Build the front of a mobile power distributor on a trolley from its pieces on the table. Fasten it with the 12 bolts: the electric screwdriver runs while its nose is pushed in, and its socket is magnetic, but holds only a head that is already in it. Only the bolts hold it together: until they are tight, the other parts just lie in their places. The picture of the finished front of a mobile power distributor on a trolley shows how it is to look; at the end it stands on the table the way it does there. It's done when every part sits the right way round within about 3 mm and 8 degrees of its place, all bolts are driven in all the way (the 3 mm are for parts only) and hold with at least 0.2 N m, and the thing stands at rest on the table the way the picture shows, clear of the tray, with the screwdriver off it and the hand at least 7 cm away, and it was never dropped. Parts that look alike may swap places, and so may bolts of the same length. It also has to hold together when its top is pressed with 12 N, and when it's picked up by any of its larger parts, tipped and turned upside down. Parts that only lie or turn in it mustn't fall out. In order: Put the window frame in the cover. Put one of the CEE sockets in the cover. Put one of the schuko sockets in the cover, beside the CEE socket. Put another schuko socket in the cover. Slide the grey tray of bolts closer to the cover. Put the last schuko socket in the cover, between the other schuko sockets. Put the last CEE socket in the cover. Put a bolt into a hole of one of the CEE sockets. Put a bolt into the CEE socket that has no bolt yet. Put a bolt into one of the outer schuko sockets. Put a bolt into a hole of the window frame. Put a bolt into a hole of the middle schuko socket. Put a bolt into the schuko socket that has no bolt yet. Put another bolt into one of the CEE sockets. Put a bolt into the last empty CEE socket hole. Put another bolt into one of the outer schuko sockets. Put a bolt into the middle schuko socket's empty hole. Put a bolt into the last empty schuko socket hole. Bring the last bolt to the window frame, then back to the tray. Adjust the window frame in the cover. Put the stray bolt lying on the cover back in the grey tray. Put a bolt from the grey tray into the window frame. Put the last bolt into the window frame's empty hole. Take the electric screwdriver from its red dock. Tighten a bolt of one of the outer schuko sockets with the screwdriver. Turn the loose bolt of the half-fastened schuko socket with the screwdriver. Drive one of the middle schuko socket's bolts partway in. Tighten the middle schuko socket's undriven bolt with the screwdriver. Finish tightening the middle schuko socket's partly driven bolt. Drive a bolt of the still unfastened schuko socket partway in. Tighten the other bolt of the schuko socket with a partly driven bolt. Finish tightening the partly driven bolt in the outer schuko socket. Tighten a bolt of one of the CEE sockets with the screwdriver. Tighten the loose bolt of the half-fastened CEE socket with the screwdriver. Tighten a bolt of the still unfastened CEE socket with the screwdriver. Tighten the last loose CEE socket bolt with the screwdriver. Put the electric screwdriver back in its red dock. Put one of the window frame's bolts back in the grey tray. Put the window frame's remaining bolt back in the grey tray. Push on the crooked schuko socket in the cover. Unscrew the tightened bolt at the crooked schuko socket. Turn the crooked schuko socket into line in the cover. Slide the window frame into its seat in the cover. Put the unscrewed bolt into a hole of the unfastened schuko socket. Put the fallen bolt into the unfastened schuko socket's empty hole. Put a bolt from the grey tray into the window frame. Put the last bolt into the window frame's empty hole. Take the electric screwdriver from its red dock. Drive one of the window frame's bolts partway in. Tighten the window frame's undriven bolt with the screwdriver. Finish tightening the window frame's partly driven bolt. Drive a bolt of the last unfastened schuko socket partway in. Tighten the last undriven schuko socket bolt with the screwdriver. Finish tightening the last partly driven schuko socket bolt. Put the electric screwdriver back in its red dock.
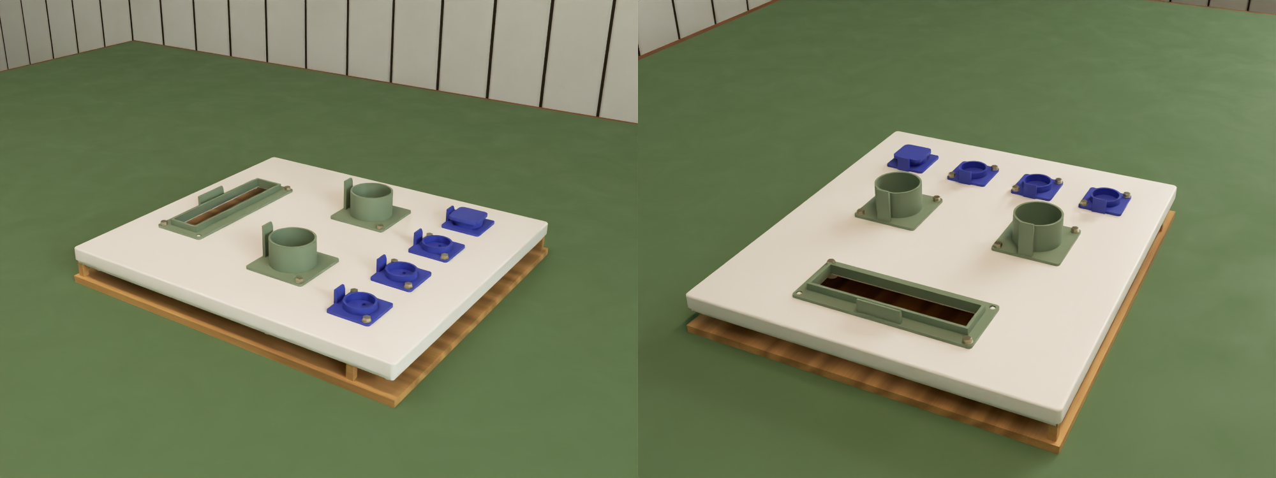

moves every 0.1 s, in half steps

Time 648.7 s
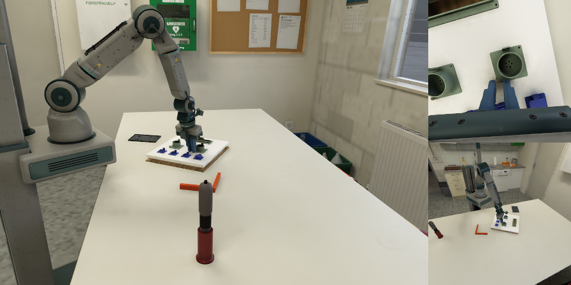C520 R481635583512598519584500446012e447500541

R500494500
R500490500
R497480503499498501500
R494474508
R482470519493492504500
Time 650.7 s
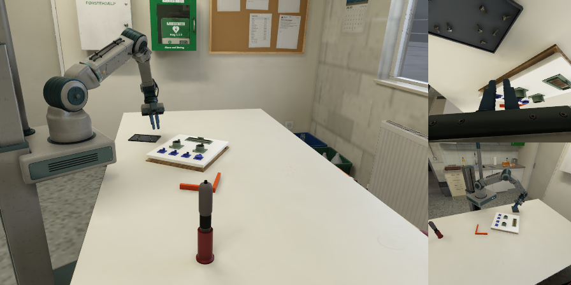C520 R430626634528575441591499541012e418520600

R443512571467462482500e415588579
R445516576468462480500
R446520577473462479500
R448524573474464478500
R456528562480470481500
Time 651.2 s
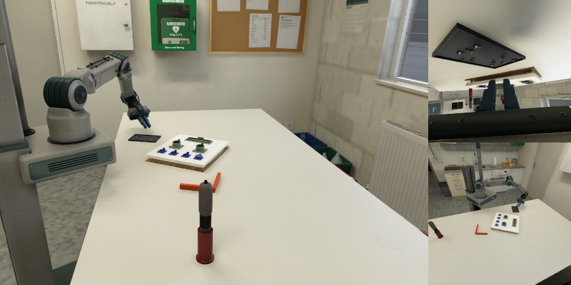C520 R415631653559551438573499569012e393545618

R467530550484476485500
R480524532491484490500
R488520517496490493500
hold
R501504501
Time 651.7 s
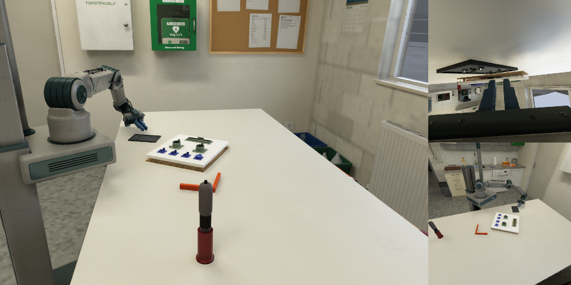C520 R411636659569543441565499576012e381561621

R503500500500500500500
hold
hold
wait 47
R501500499
R506504495
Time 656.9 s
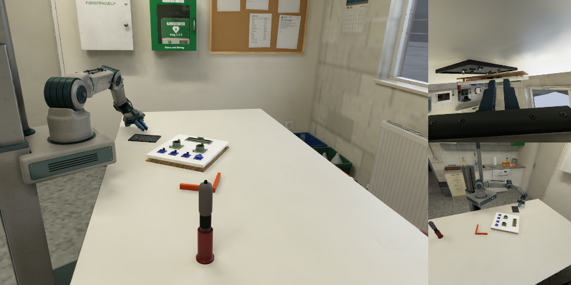C520 R412636659569543441565499576012e381561621

R513508488
R522514480
R529516473
R529518473
R525516477500498500500
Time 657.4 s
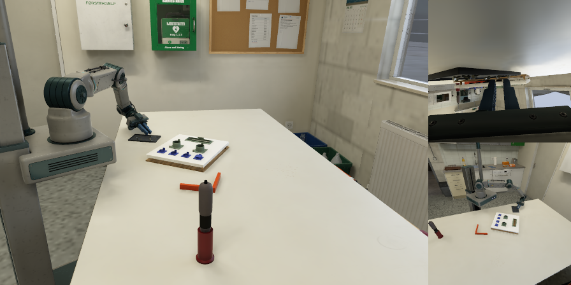C520 R417639654569543441565499576012e386558620

R519512485
R512508489
R509506492
R506504495
hold
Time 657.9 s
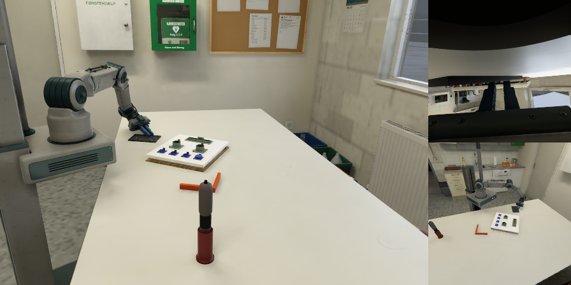C520 R421642651569543442565499576012e388557620

hold
hold
hold
hold
hold
hold
hold
hold
hold
hold
hold
hold
hold
hold
hold
hold
hold
hold
hold
hold
hold
hold
hold
R500500500500500500488
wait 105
R501496499
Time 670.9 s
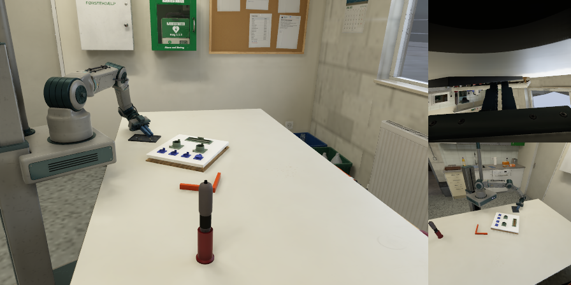C520 R420642651569543442565499576006e388557620

R501492499
R502484496501502501500e514486498
R503478492503506503500
R511468476507514507500
R519462461511522512500
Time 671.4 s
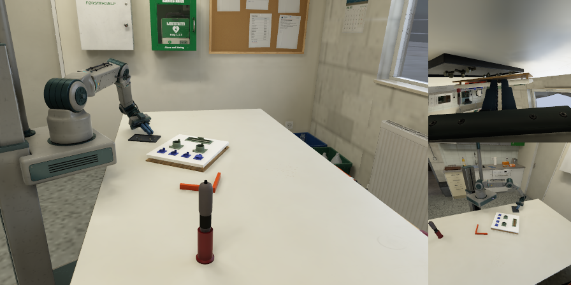C520 R421638650567545441567499575006e392551618

R526462440519532518500
R531464425525542521500
R536468415530548521500
R539474412532552520500
R539480412535552517500
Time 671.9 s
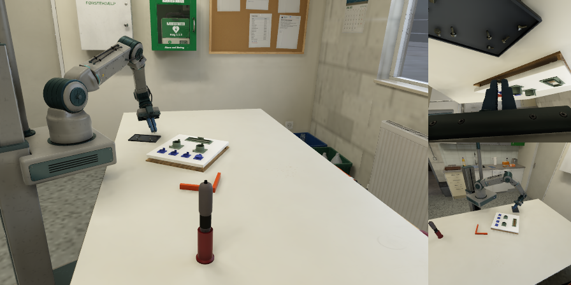C520 R430629630534568435590498544006e414526605

R539484415536552516500e587412403
R540484417538552511500
R544484418539552507500
R547486418541552503500
R547486418541552500500
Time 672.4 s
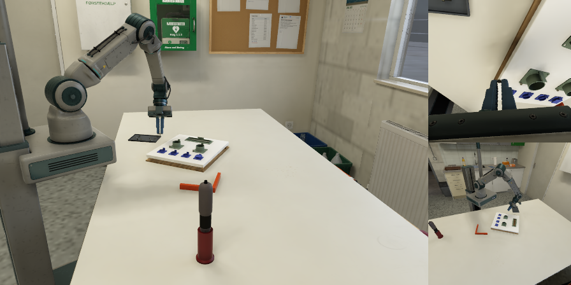C520 R441625609501590456600498499006e431504578

R550488418540552496500
R553490419539552492500
R554494420539552489500
R554498420537552485500
R556504419535552482500
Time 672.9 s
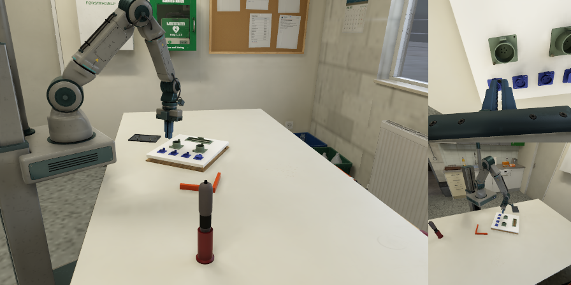C520 R455622588496600491588499453006e433490551

R557508420532550479500
R555514427529546479500
R545522437522538480500
R533528453515528484500
R521532470509518489500
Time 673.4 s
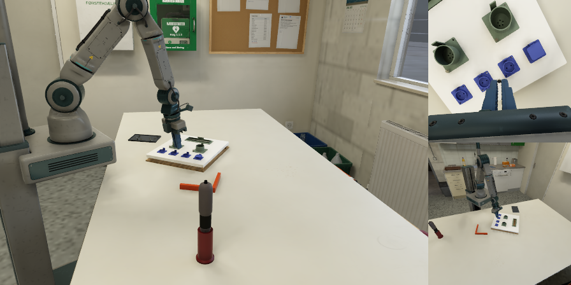C520 R467627570514598512565500424006e433487543

R511530485506510495500
R504524496
R501512501
R500504500
hold
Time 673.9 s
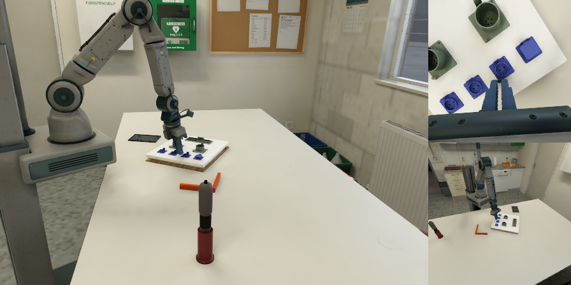C520 R469632568517597514561501421006e436490546

R500500500
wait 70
R500502500
R500506500
R500508500
R500508500
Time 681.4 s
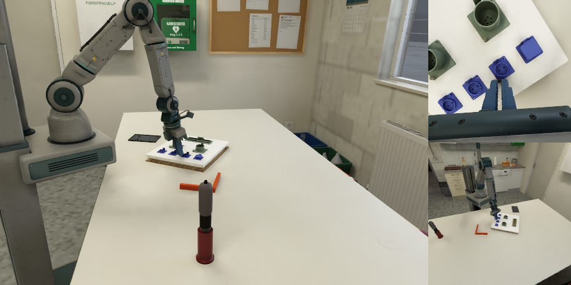C520 R469633568517597514561501421006e437491547

R500506500
R500504500
R500504500
hold
R500504500
hold
R499504499
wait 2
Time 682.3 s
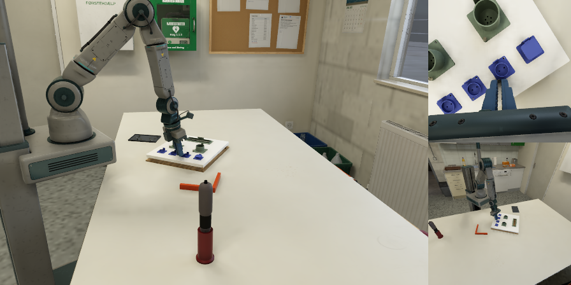C520 R469634568518597514561500421006e437492547

R500504500
R500506500
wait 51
R499504499
R499500499
R499498499
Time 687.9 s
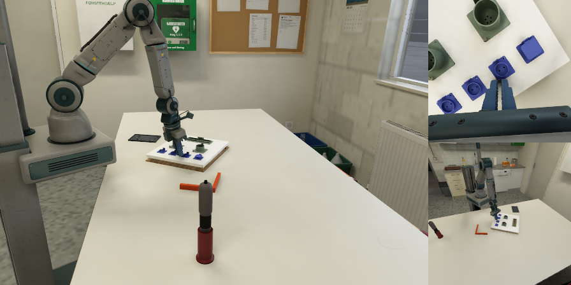C520 R469634568517597514561500421006e437492547

R500498497
R501500499
R500504500
hold
hold
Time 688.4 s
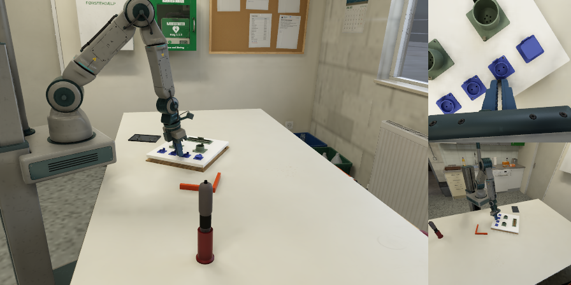C520 R469634568517597514561501421006e437492547

R499500499
R497500500
R499502501
R500504500
R501504499
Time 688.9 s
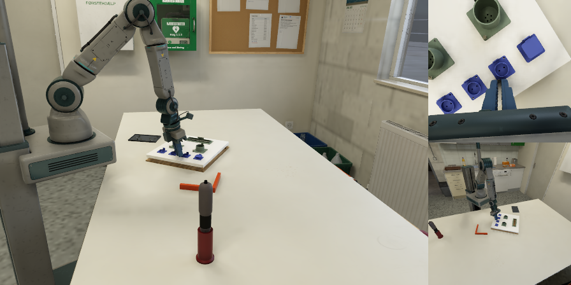C520 R468634568517597514561500421006e437492548

hold
hold
hold
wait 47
R500502500499500499500
R501502501
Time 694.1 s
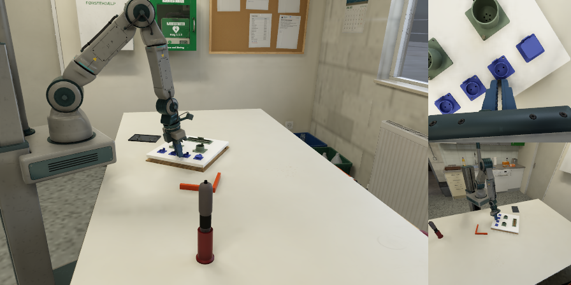C520 R468635568518597514561500421006e437493549

R500504503
hold
R501502501
hold
hold
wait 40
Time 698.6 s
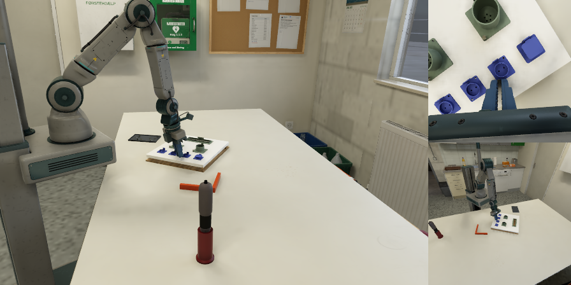C520 R469635568518597513561500421006e437493550

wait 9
R501502501500500500514
R501504501500500500506
hold
hold
hold
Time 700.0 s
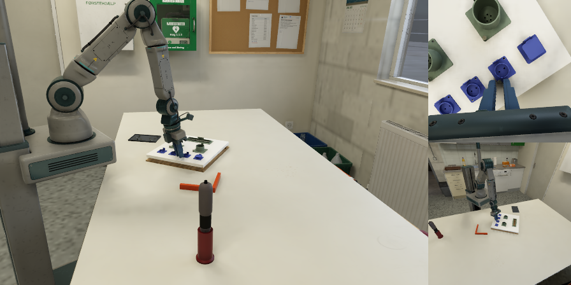C520 R469635568518597513561500421012e438493550

R501500499
hold
hold
hold
hold
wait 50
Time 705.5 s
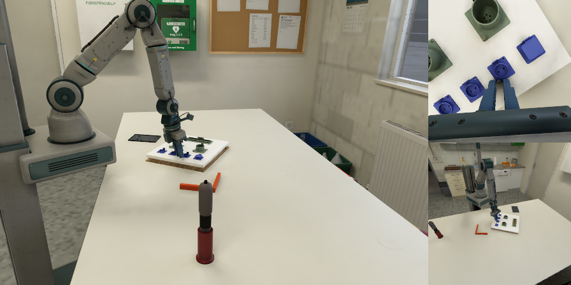C520 R469635568518597513561500421012e438493550

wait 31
R500498500
R500496500
R499492499
R497488500
R497480503499498501500
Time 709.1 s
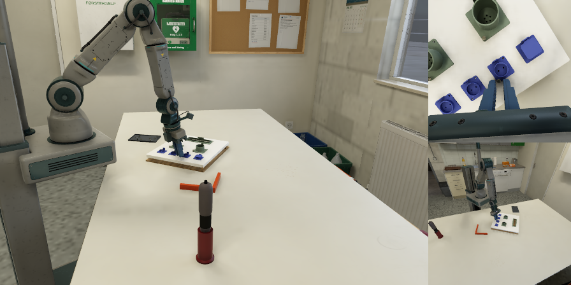C520 R469634568518597513561500421012e437492549

R494472508497492503500
R488468517494480505500
R478468526490468509500
R465474538485454514500
R456480546480444516500e506500486
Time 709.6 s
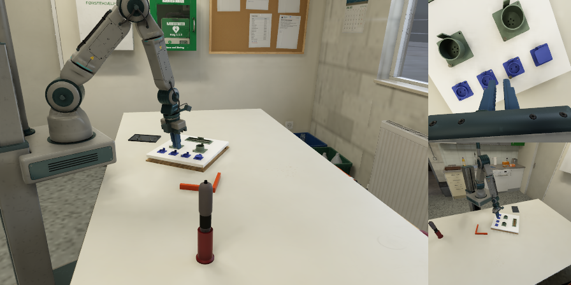C520 R464626573509599509577499436012e433487543

R453484552475436515500
R454486553473434512500
R455490555471432510500
R458494555470434506500
R461500552469434502500e496524566
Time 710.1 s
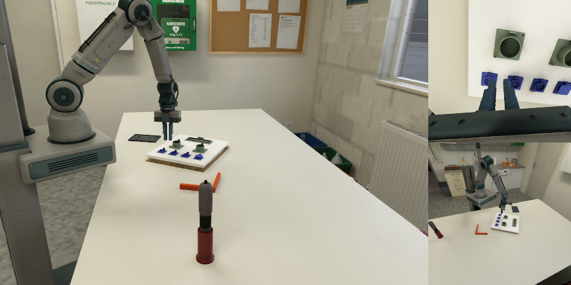C520 R453623586500599489599499485012e434490551

R461502555470434497500
R461502555470434495500
R462500557471434492500
R464502558472434488500
R466502561475434485500
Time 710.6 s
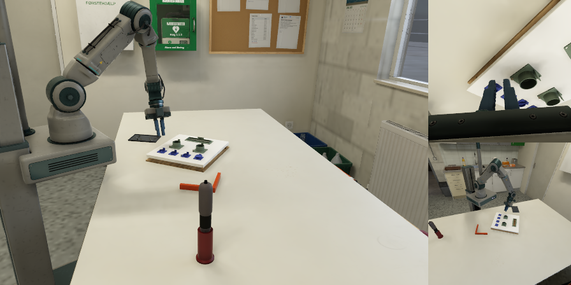C520 R443624600517593467590499543012e428497571

R465504562477434481500
R466504564480434478500
R468506565483434475500
R466506567485432475500e442526564
R463508569488432473500
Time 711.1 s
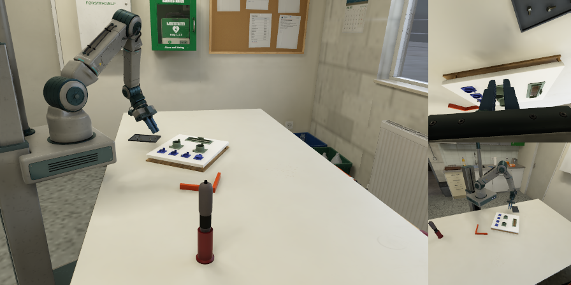C520 R433625618557578474544498590012e414503591

R463510569493434471500
R463512572496434469500
R462516571498434469500
R462520571501434472500e446542545
R463524566504440475500
